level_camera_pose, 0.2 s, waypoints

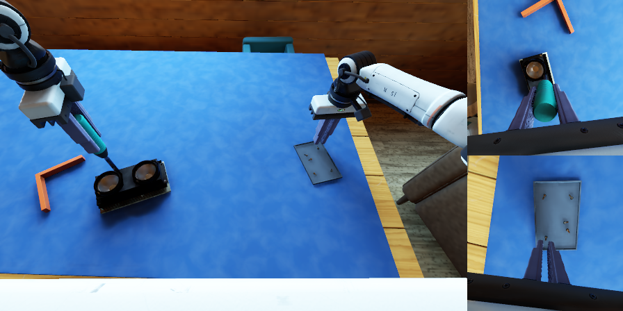R 275 567 445, 0 100 0, -100 0 -9, 10. L -321 407 316, -1 100 0, -24 0 97, 33. Base. Head 0 56. Camera 605, 0 83 56, 100 0 0
R569642361500600500400500491010 L420602329499600500476500597033 B500500500 E500500

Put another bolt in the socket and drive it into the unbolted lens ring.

L420602330500600499476501597000 B500500501
